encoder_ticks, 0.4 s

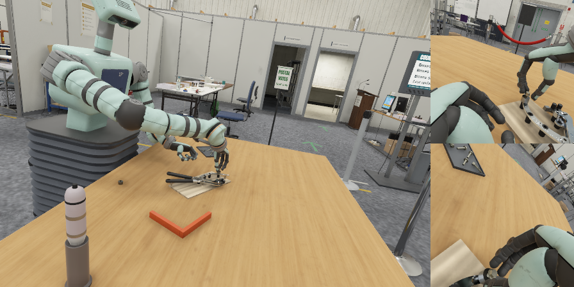R joints 78 31 -68 63 104 -55 -10, 613 -18 51, 0 -1 -100, 43 90 -1, 12, tips 13 27 105, 20 52 105, 5 52 105. L joints 26 13 -51 109 -11 -85 156, 487 -17 53, 61 -61 -50, -70 -71 0, 5, tips 15 -27 90, 15 -52 91, 5 -37 62. Torso joints 205. Base. Camera 739 -945 449, -16 94 -30, 97 21 14
2931,2398,1274,2762,3235,1419,1932,12,13,27,105,20,52,105,5,52,105,2345,2195,1465,3291,1918,1078,3825,5,15,-27,90,15,-52,91,5,-37,62,205,0,0,2048

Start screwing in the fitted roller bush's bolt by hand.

2935,2316,1364,2576,3424,1229,1599,12,13,26,105,20,52,105,5,51,105,2344,2194,1464,3291,1917,1077,3825,5,15,-27,90,15,-52,91,5,-37,62,205,0,0,2048
